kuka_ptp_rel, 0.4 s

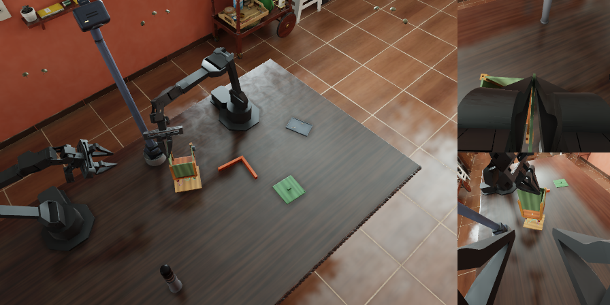R joints 74 -44 121 2 52 -3, 136 -195 323, 20 75 -63, 97 -25 1, 50. L joints 86 12 79 -35 70 65, 198 -10 245, 55 -30 -78, -48 -88 0, 2. Camera 941 -272 1317, -46 34 -82, 63 77 -3

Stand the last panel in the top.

R: GRIP(50.5)
L: PTP_REL {A1 -0.01, A2 0.15, A3 3.83, A4 -0.96, A5 -3.35, A6 2.65}
L: GRIP(0.0)
